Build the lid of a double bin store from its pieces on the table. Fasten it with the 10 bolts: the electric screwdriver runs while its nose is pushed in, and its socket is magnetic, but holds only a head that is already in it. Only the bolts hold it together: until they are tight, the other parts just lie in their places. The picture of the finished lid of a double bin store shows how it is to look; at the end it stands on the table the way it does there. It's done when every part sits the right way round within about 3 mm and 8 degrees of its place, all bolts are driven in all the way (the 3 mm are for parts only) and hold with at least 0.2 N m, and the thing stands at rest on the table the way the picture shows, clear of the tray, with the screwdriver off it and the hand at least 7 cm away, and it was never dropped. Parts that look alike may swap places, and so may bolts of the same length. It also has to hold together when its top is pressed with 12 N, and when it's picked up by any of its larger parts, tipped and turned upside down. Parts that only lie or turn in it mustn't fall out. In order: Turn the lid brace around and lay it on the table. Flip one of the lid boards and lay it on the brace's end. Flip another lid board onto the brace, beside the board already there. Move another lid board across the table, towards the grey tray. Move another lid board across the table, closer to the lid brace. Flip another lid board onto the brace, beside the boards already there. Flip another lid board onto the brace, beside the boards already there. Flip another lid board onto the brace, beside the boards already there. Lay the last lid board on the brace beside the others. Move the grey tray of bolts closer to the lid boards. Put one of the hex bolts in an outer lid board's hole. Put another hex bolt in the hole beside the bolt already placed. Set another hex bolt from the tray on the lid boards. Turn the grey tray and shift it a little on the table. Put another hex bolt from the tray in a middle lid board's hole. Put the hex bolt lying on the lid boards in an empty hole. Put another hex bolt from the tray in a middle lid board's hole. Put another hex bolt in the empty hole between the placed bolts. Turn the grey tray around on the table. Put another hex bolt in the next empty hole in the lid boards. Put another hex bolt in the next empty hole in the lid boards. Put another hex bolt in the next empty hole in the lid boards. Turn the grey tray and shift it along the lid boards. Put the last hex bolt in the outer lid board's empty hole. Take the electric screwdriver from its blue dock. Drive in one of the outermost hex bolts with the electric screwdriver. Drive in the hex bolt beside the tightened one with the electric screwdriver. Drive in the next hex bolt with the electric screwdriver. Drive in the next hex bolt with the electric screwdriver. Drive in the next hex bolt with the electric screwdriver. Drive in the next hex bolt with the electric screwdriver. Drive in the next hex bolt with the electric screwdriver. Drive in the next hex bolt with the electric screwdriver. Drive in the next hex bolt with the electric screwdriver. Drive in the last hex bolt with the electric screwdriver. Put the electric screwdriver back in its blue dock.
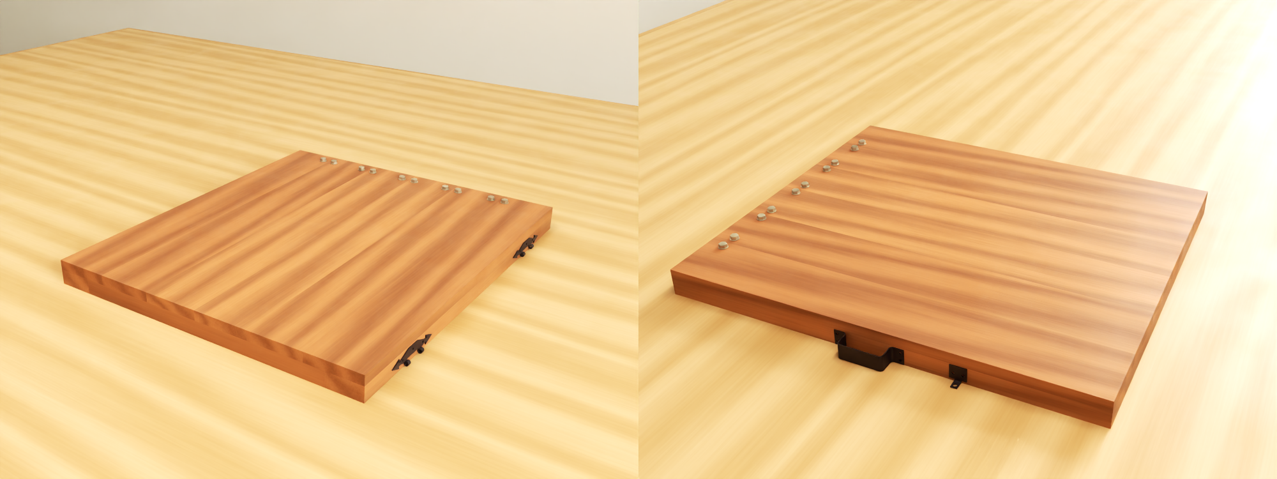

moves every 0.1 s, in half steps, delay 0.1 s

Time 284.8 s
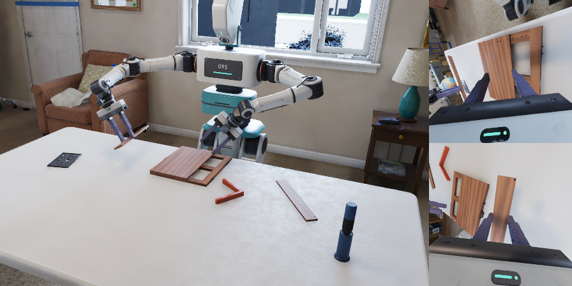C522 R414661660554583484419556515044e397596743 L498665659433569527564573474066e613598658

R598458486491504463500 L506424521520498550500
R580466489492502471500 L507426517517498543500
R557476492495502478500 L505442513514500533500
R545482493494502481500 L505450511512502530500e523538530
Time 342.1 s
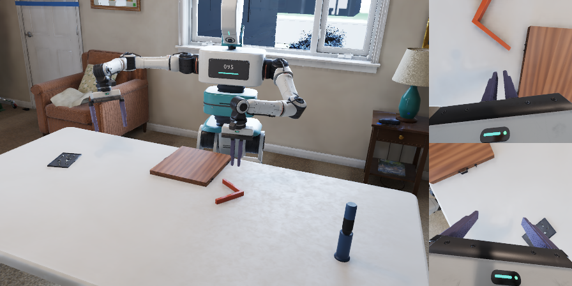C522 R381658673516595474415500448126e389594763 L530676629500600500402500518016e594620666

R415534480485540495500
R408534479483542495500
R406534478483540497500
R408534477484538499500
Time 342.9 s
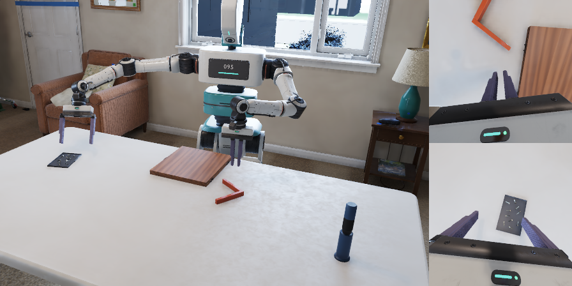C522 R341673664498585448400501505126e390600754 L530675629500600500402500518016e594619666

R478510494496510503500
R493502497
hold
hold
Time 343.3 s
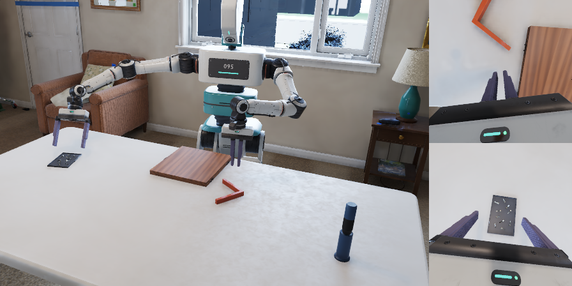C522 R337675663494584446401500511126e390601753 L530676629500600500402500518016e594619666

hold
hold
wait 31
Re500514502
hold
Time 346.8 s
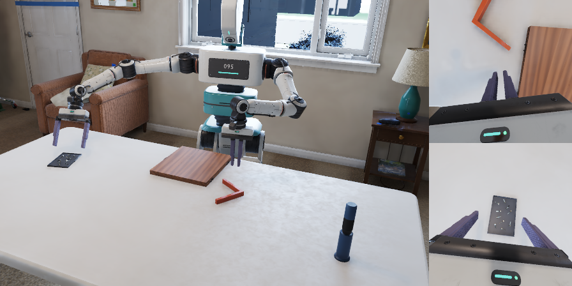C522 R337675663494584446401500511126e390600753 L530676629500600500402500518016e594619666

Re502520502
hold
Re502520502
Re502524502
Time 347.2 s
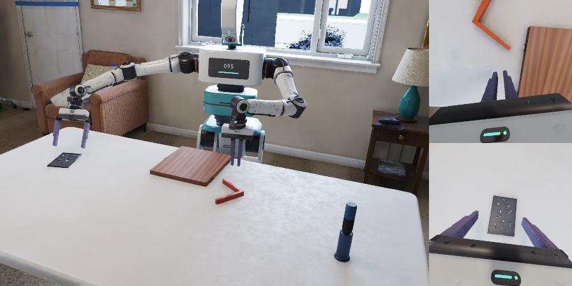C522 R338675663494584446401500511126e391604754 L530675629500600500402500518016e594619666

Re502522502
Re504520499
Re506522497
Re506522497
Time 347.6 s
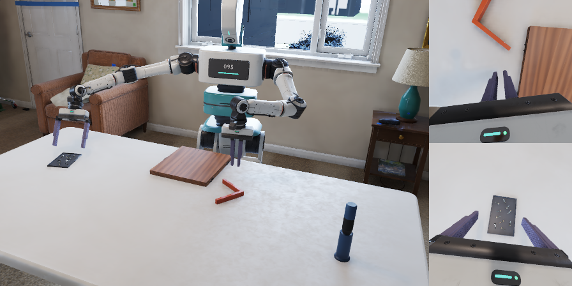C522 R338675663494584446401500511126e392609754 L530675629500600500402500518016e594619666

Re506524497
R500500498e507524495
Re507526493
Re509526492
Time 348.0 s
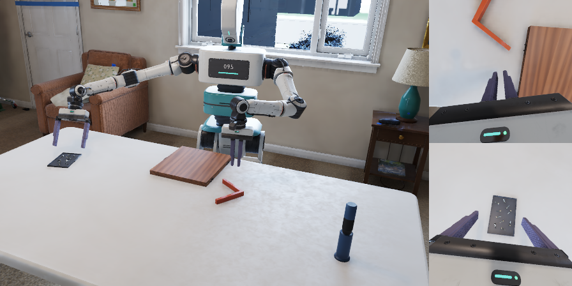C522 R337675663494584446401500511126e393614754 L530676629500600500402500518016e594619666

Re510526490
Re512526488
Re513528485
Re513526483
